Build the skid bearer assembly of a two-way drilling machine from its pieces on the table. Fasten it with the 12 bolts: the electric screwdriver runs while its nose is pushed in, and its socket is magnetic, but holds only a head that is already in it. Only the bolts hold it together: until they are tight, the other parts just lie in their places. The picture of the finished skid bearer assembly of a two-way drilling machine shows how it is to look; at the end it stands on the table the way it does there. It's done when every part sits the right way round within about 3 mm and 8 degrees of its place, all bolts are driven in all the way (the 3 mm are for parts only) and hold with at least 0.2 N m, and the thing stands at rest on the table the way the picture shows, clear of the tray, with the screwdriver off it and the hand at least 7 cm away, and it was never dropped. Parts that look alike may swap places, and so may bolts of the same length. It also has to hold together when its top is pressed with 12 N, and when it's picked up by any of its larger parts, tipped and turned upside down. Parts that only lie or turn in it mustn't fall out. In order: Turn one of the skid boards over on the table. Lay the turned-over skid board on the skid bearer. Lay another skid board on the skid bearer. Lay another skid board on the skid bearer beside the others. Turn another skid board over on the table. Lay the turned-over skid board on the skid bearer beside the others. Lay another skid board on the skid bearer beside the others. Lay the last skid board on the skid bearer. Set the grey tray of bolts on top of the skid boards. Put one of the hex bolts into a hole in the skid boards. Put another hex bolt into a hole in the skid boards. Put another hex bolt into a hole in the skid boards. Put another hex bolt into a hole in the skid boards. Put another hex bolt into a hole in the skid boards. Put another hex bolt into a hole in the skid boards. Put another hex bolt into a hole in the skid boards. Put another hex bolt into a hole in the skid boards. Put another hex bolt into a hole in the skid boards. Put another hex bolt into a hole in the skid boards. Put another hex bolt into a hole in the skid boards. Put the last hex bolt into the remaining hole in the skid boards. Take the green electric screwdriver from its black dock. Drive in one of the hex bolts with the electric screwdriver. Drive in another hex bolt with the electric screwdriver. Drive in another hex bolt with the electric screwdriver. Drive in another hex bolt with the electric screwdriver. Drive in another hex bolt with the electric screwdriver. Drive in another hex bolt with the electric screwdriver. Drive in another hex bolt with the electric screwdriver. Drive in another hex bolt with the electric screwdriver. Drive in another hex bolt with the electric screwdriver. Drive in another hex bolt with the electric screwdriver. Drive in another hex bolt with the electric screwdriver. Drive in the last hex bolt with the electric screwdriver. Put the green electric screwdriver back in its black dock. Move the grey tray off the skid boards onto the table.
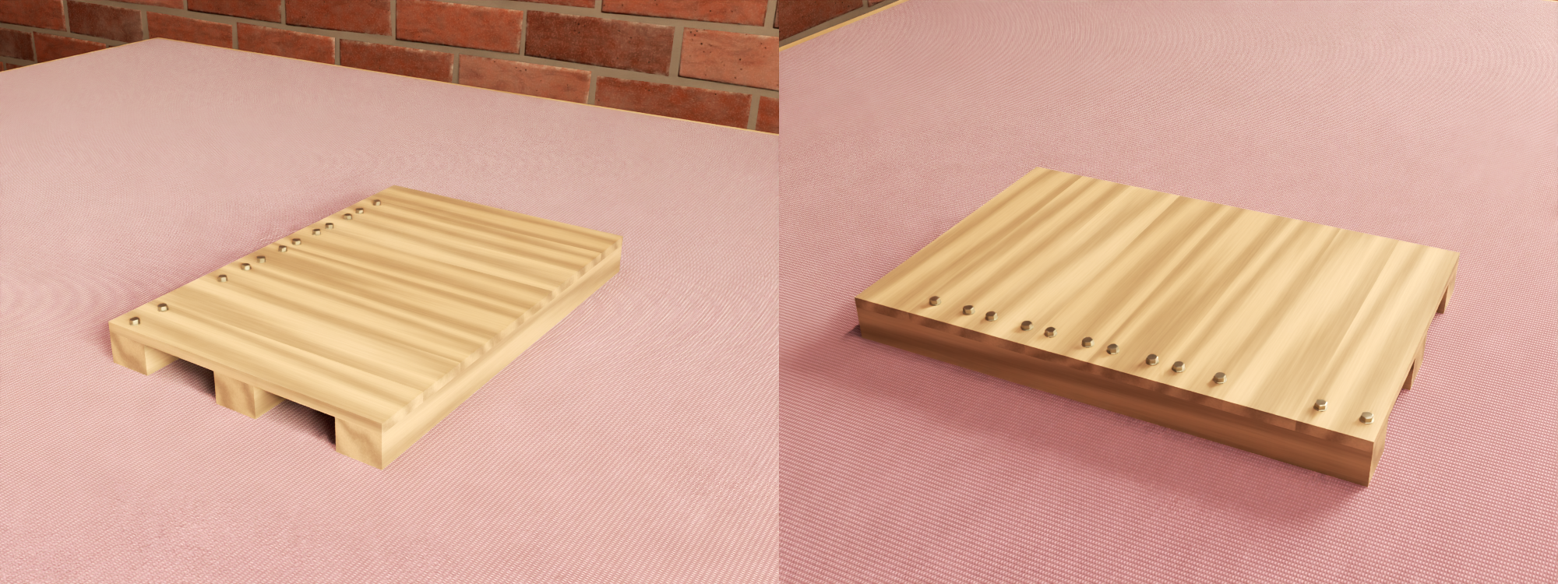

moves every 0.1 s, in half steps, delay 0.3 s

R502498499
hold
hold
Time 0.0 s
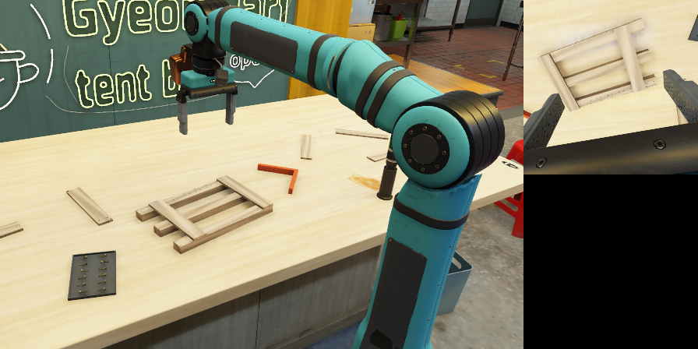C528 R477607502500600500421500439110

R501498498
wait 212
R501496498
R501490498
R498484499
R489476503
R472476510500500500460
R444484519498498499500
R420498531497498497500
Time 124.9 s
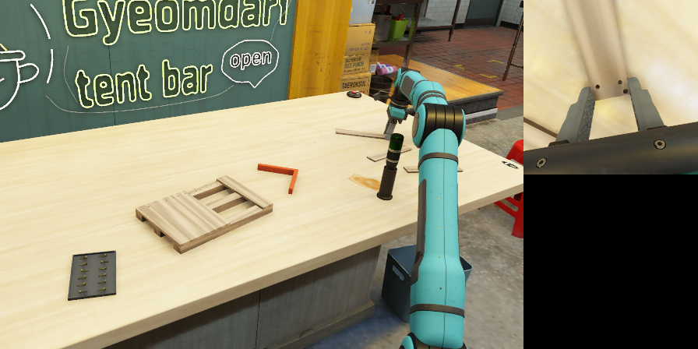C528 R633681679486599502513500599038

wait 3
R501492498
R499482496501498498500
R497466497500496494500
R492440498500492485500
R484414499499484477500
R475392499499474462500
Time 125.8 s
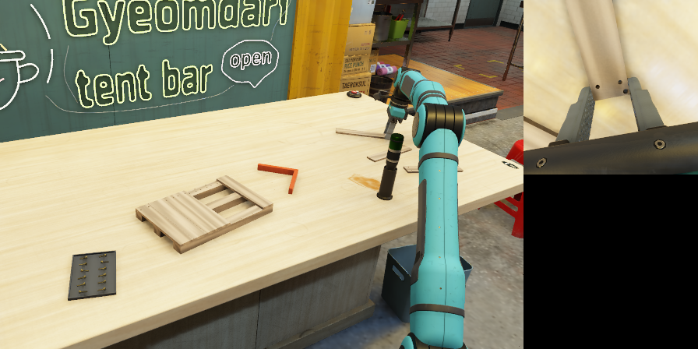C528 R633679679487599502512500599038

R465380498500466450500
R461376499505460439500
R458378500509456434500
R458384500515452429500
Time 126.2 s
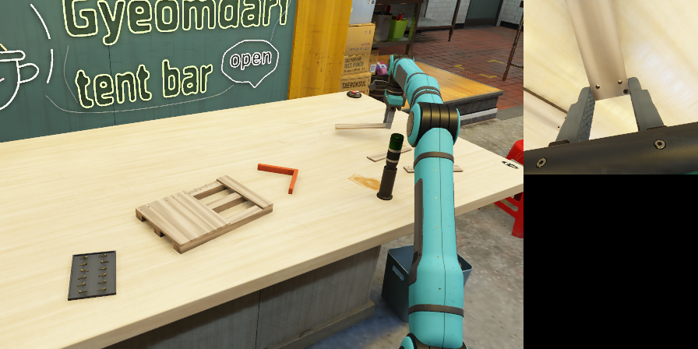C528 R629662679509600501497499600038

R458394502519450428500
R455400503523448428500
R452406500529450429500
R452418500533450430500
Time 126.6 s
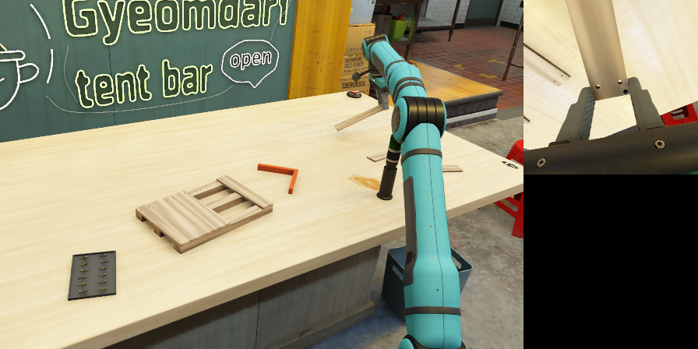C528 R623644680544588516470497595038

R452430499541452433500
R455446497544452436500
R455460497549454439500
R456472495550456442500
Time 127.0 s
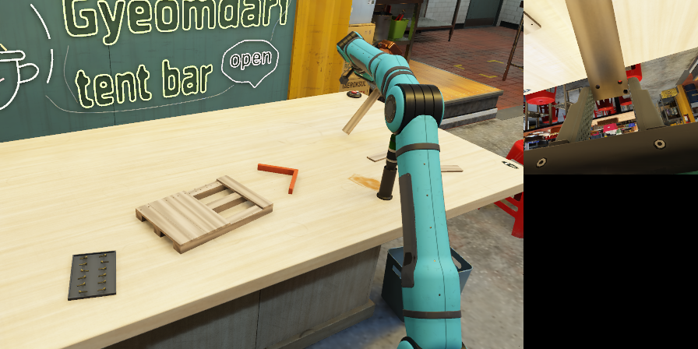C528 R616632680564564542447498585038

R459484492549462446500
R464500489551470446500
R469512487553478449500
R472530483557486448500
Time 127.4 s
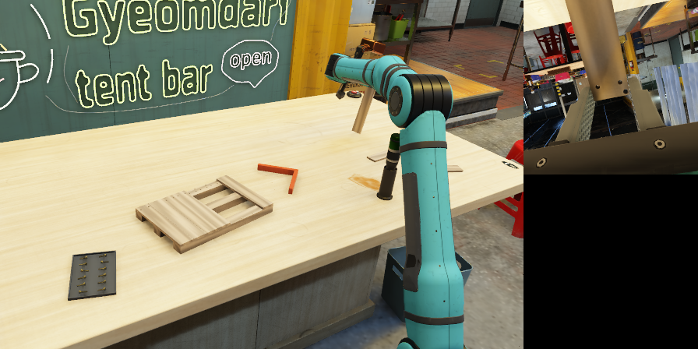C528 R610626680567526570428498569038

R471544479558492450500
R465556463552496459500
R459562448538496470500
R454562430513498491500
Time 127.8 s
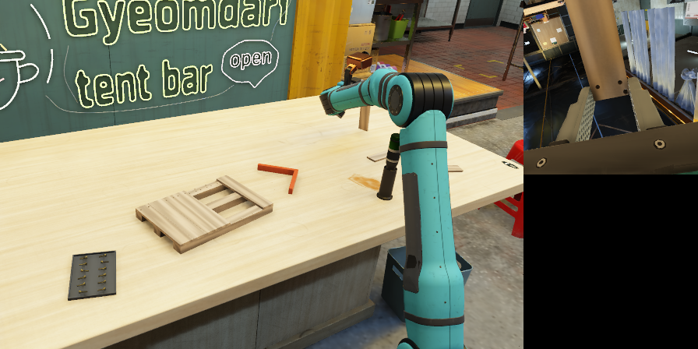C528 R605631677560479577421500562038

R454560424486500511500
R456562424462502530500
R460560432443502544500
R461556441433502551500
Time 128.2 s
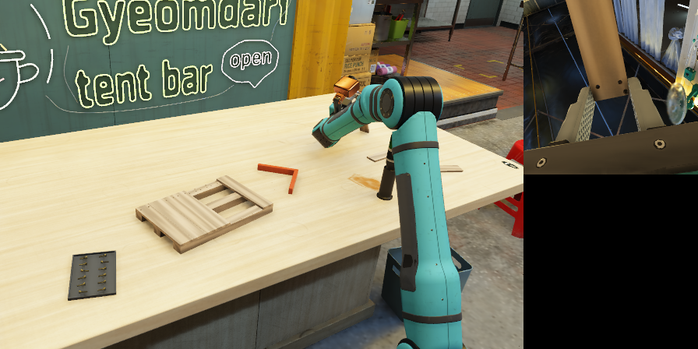C528 R598640669557468576420500560039

R461552449429500556500
R463550456429500556500
R467544463432500555500
R472542469435500552500
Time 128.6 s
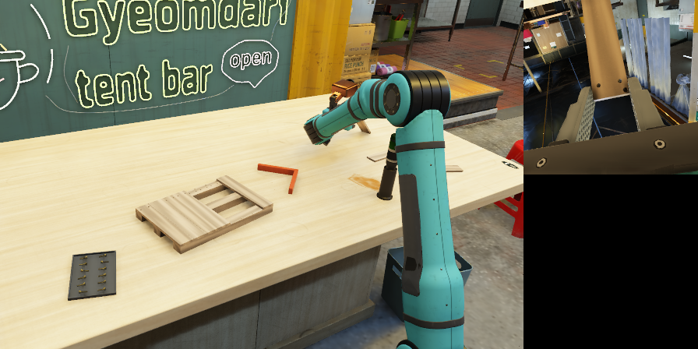C528 R592650659561509578421500561039

R473542471437498552500
R475544472437498550500
R479548473435498552500
R480550475432500553500
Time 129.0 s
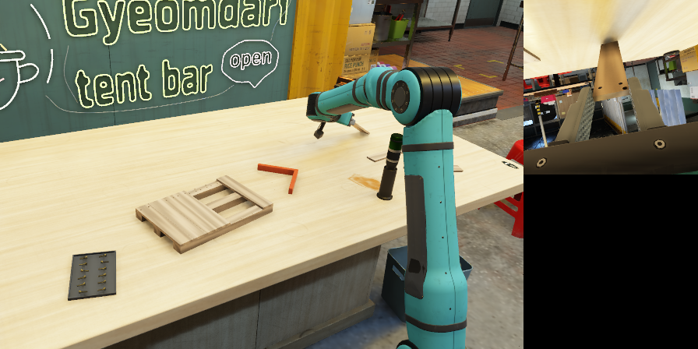C528 R587658653552554566421500562039

R482556476429500556500
R481560478429500556500
R483560478434500554500
R484558483443500546500
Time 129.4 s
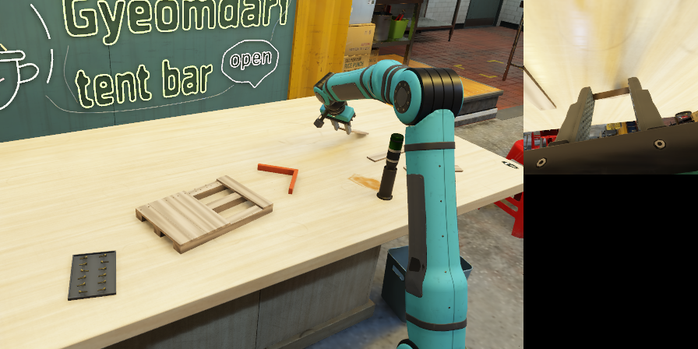C528 R584668649528589535421500561038

R489550486456500535500
R493542488470500524500
R497528491
R498518491492500506500
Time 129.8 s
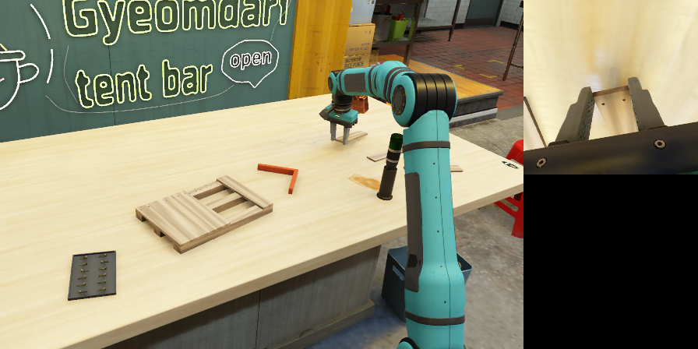C528 R581677647506599508421500561039

hold
R501502496498500499512
hold
hold
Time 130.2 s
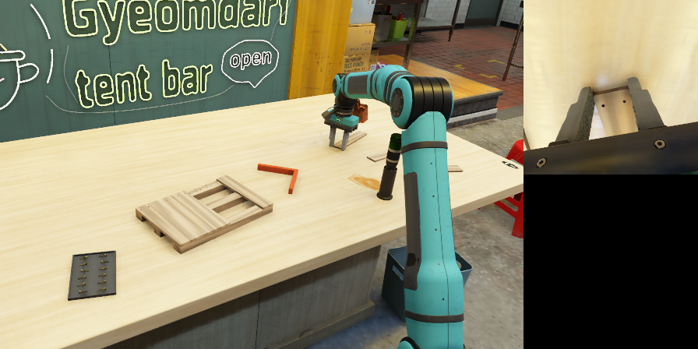C528 R581681646500600501421499561038

hold
hold
hold
hold
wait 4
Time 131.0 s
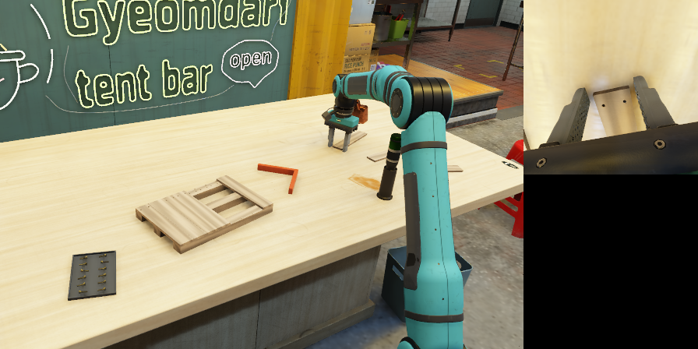C528 R581681646500600500421500561050

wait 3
R501494498
R501488498500498500520
R502482499500488500500
R502476501500474500500
R503474503500456500500
R505472506500438500500
R506476508502426501500
R508480509502418501500
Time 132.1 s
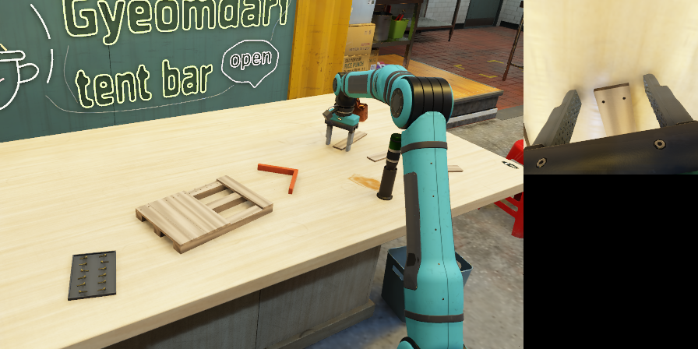C528 R581679647500600500416500554070

R506484508500416500500
R506484508500414500500
R506484508500414500500
R506486508500412500500
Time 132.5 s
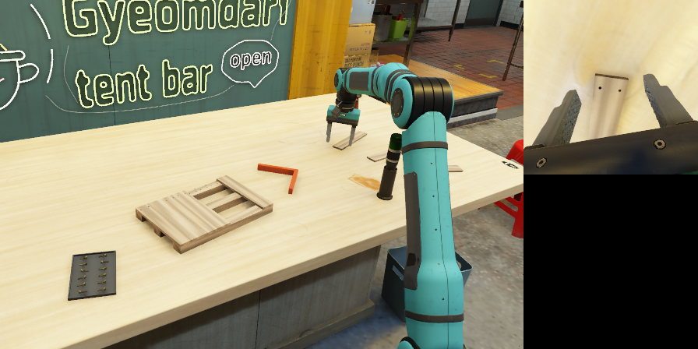C528 R582675648500600501401500515070

R508486509500414500500
R506486508500414500500
R508486509500414500500
R507486506500412500500
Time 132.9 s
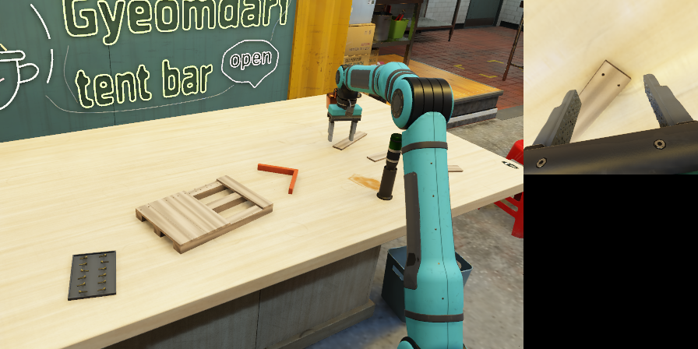C528 R583673650500600501406500466070

R506488508499412502500
R506486508499414502500
R508486509500414500500
R508486509500414500500
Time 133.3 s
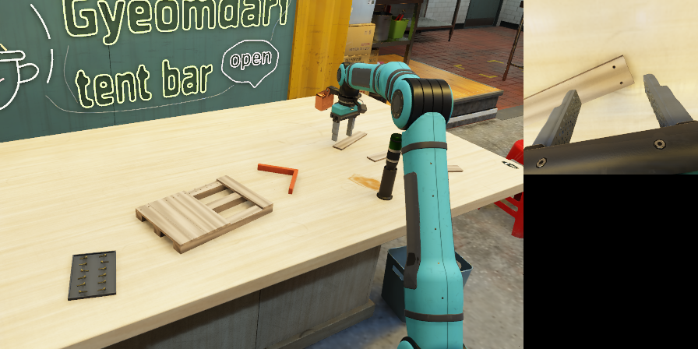C528 R585672652500600501434501425070

R508488509500414500500
R508490509500414500500
R508490507500414500500
R508490507500414500500
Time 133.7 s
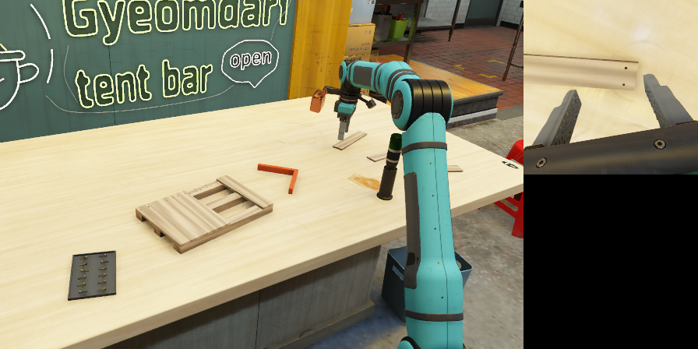C528 R586670653500600501477500403070

R508490507500414500500
R508492507500414500500
R508496507500416500500
R507498506500422500500
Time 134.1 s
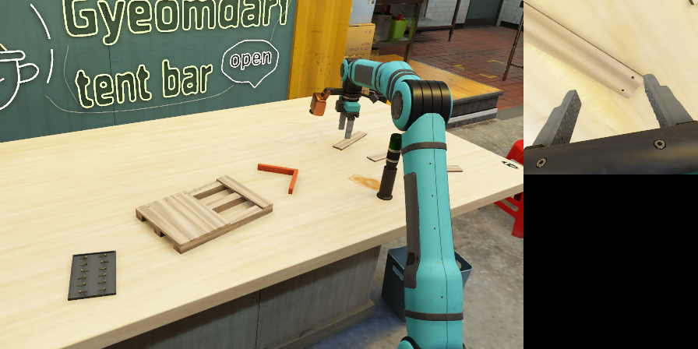C528 R587669655499600501526501404070

R507504506500436500500
R503508505500452500500
R503512503500470500500
R500510500
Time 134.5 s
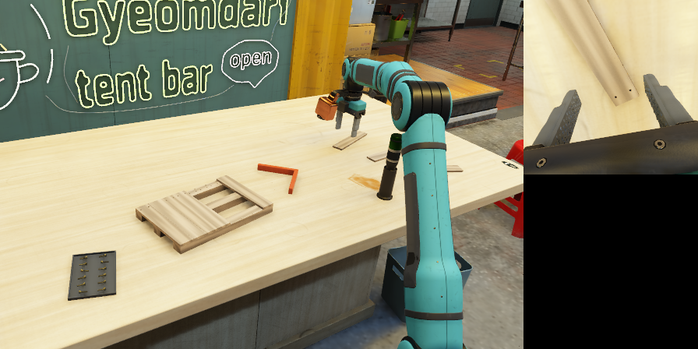C528 R589669656499600500567501426070

R500506500
hold
hold
hold
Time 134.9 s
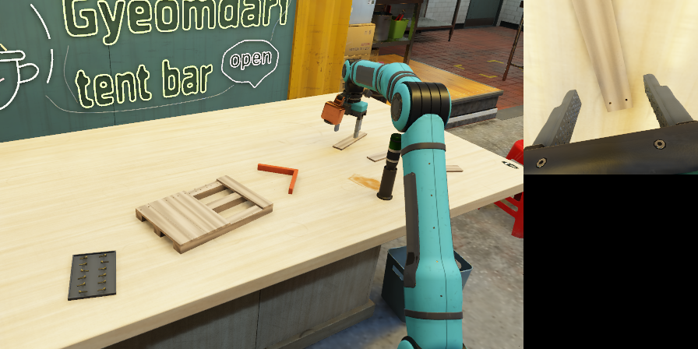C528 R589671657499600500579501439070

hold
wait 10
R501500496500500500478
R499506496
R500514494
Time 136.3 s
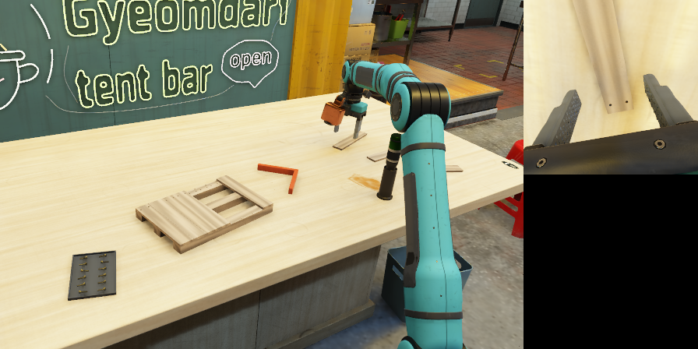C528 R589671657499600500579501439070

R500522492
R501530490
R499532489
R498528491
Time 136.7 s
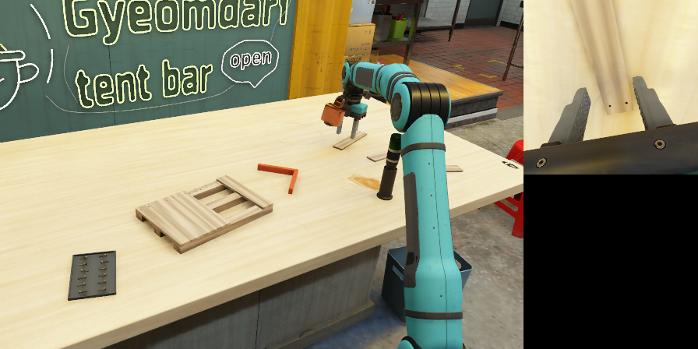C528 R589673657499600500579500439048

R497520495
R499514498
hold
R499502498
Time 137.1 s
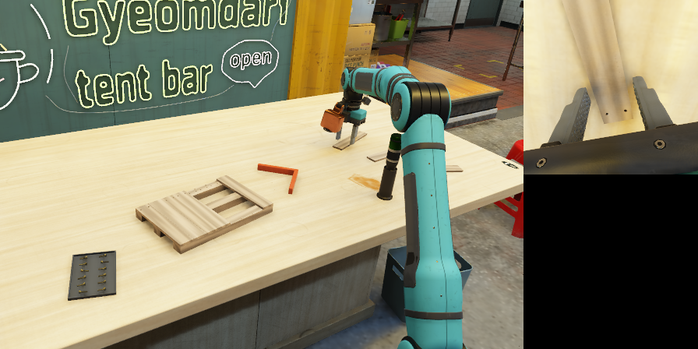C528 R589679656499600500579500439048

hold
hold
hold
hold
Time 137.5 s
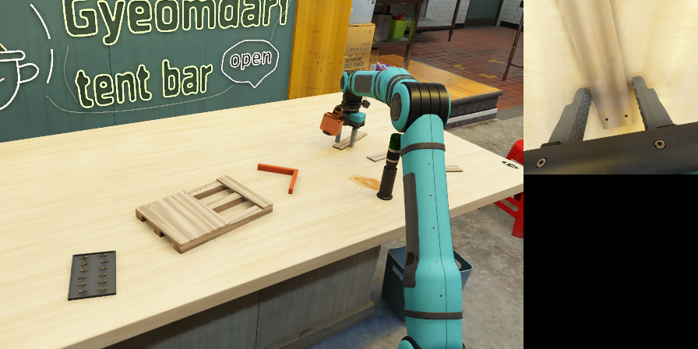C528 R589680656499600500579500439048

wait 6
R499496498500500500474
hold
hold
hold
hold
R501494498
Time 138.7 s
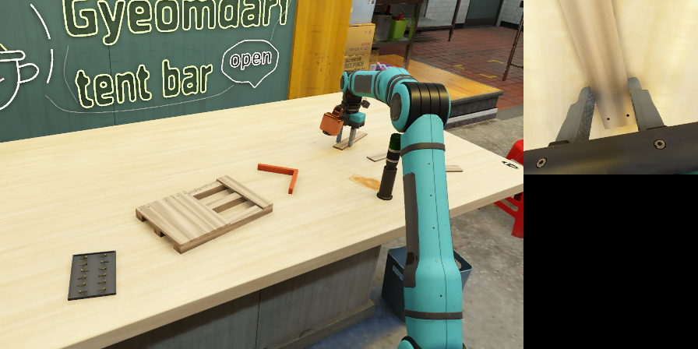C528 R589680656499600500579500439038

R501488498
R501478498
R499468498
R499464498
R499466498
R501476496
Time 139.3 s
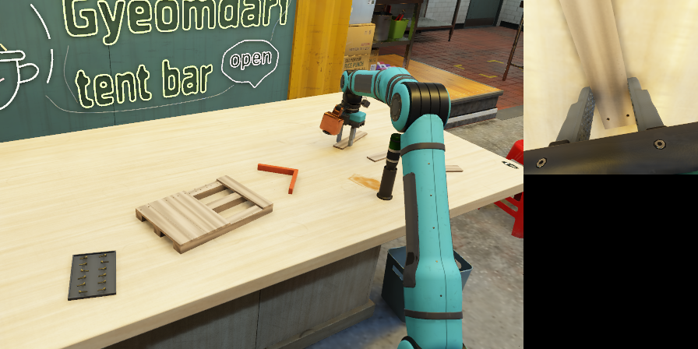C528 R589678656499600500579500439038

R501484496
hold
hold
hold
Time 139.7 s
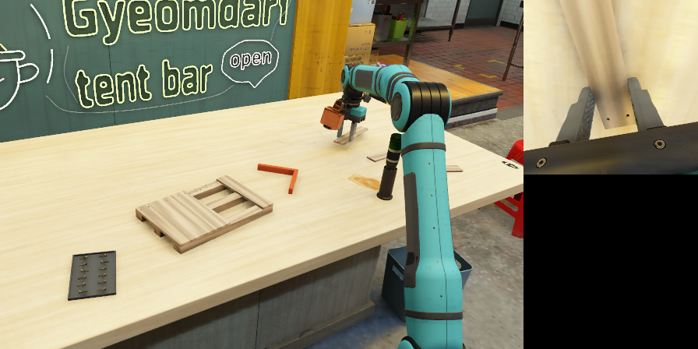C528 R589674656499600500579500439038

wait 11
R497494495
R489488488501504498500
R477482479501508498500
R457472462502516501500
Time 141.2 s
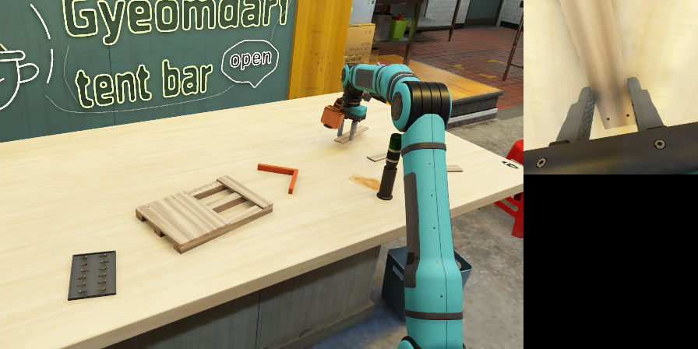C528 R589674656499600500579500439038

R441468445502522501500
R424464425500530500500
R413462412500534500500
R409466406500538500500
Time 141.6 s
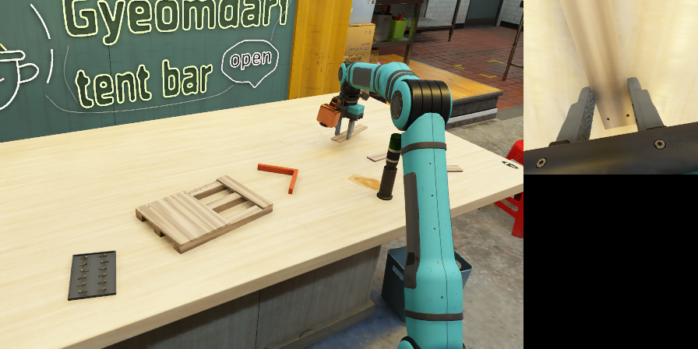C528 R582670650500600501573501432038

R407470406499540502500
R405474405499540502500
R403478405499540502500
R400478406500538500500
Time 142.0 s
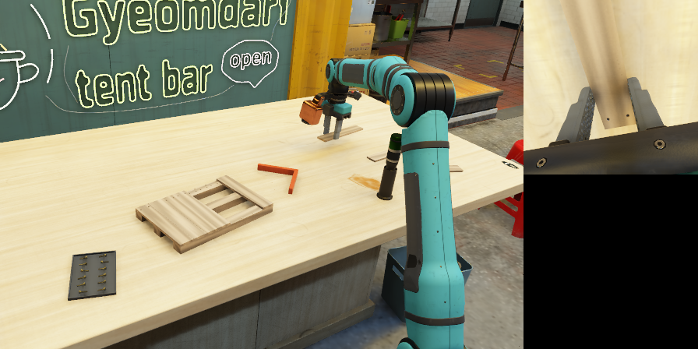C528 R569665637500600501559501419038

R399480405500538500500
R399480405500540500500
R400482402499540502500
R402482402499540502500
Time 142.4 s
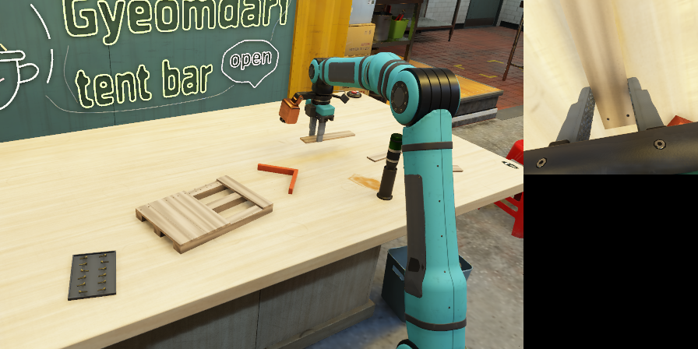C528 R553662621500600501539501408038

R406486401499540502500
R409488400499540502500
R409490400500540500500
R405492399500538500500
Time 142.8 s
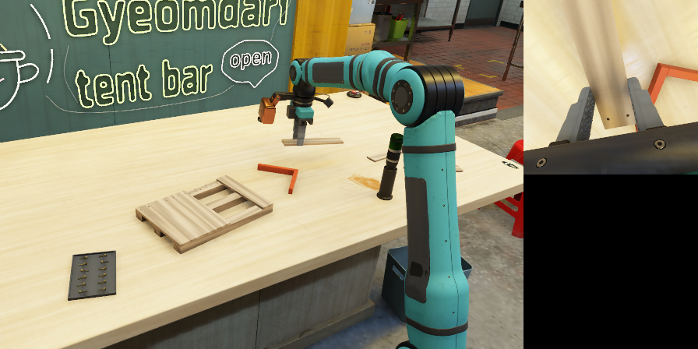C528 R537660606500600500517501401038

R402496400500538500500
R399498404499540502500
R401500404499540502500
R403504405499540502500
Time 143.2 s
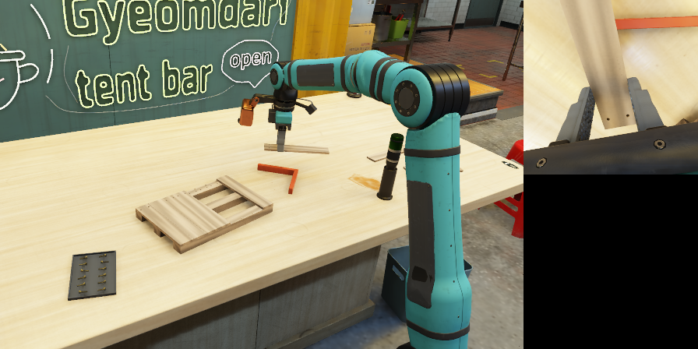C528 R521659589500600501495501400038

R405504403500540500500
R406502401500540500500
R405502403499540502500
R405504405499540502500
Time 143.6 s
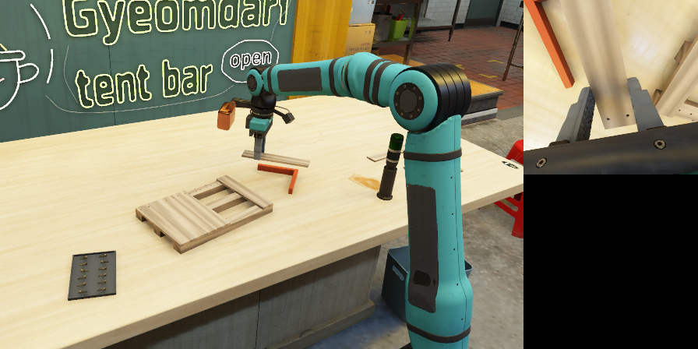C528 R505660574500600501472501404038

R406508408499540502500
R406512408500538500500
R408516410500538500500
R413524412499536502500
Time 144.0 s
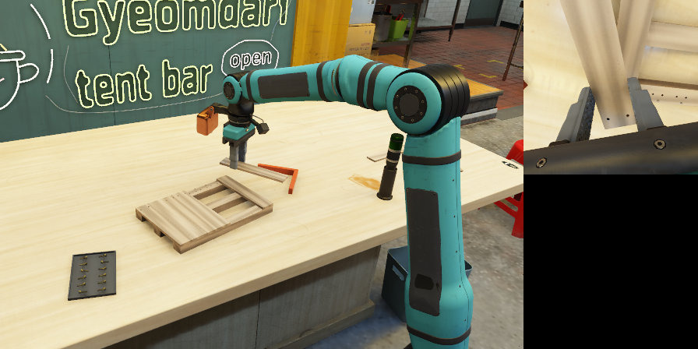C528 R488661556500600501448500415038

R423530421499532502500
R441536437499526502500
R459534457499518502500
R478528477
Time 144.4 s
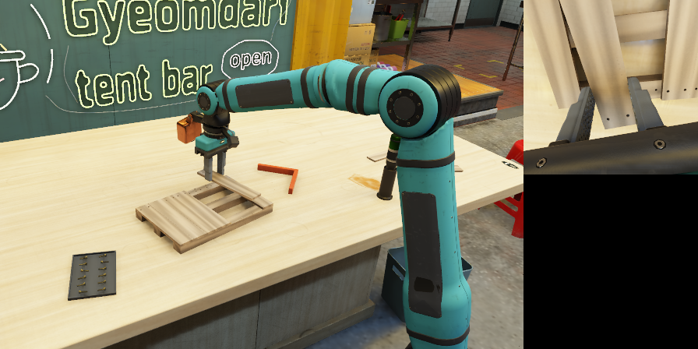C528 R475665544500600501433500425038

R491518489
hold
R502502499500500500500
hold
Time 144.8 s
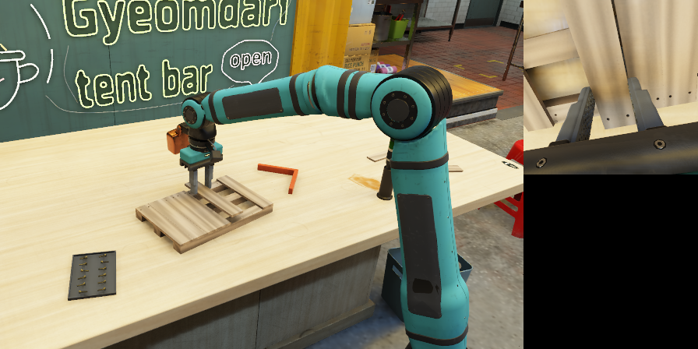C528 R469670538499600501428500431038

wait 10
R502498501
R504502501
R504506501500502500500
R504510501
R502510501
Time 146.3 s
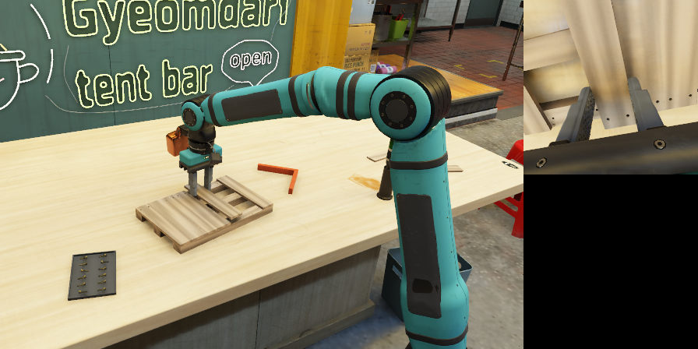C528 R469671538499600501428500431038

R501508498
R501504498
hold
R501500498
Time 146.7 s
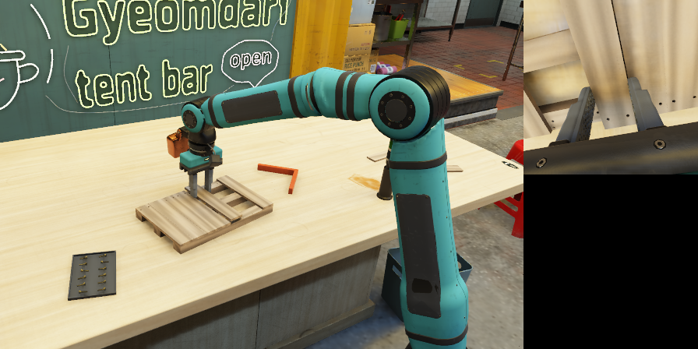C528 R469673538499600501427500432038

R499498496
hold
R501498498
hold
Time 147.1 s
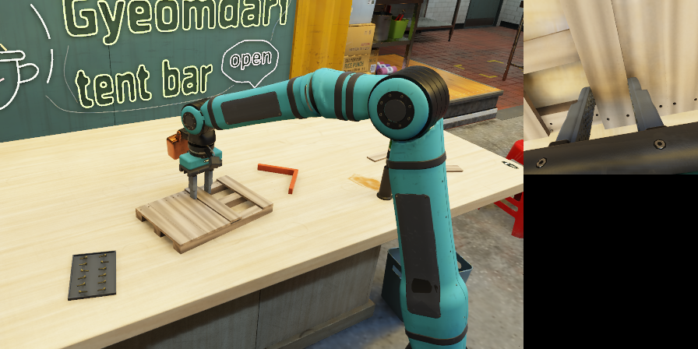C528 R469674538499600501427500432038

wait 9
R501498498500500500514
R501498498500500500506
hold
hold
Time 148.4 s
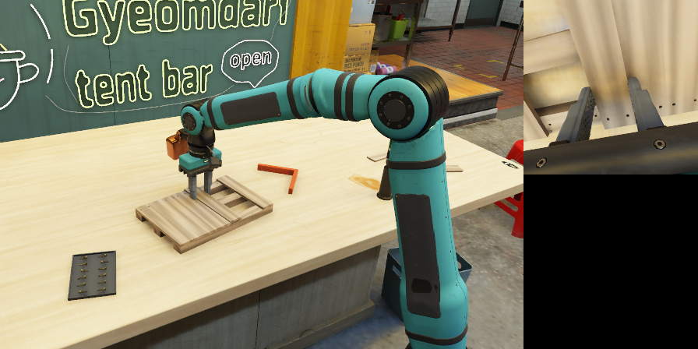C528 R469674538499600501427500432038

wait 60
R504492499
R506486500
R513472506500502500500
R523458515500506500526
